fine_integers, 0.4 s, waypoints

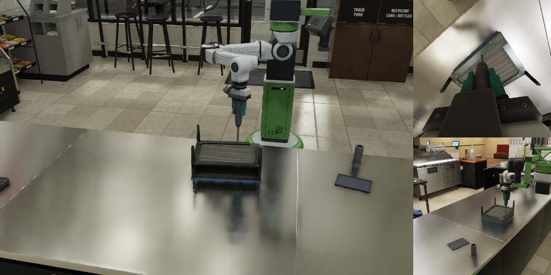R 695 -174 248, 0 0 -100, 41 91 0, 33. Base. Camera 2366 3 965, -87 -17 -45, -19 98 -1
69484,-17369,24838,6607,30675,55,3259,0,0,0

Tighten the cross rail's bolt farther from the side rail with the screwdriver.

69422,-17211,24498,6606,30672,56,2312,3,1,0
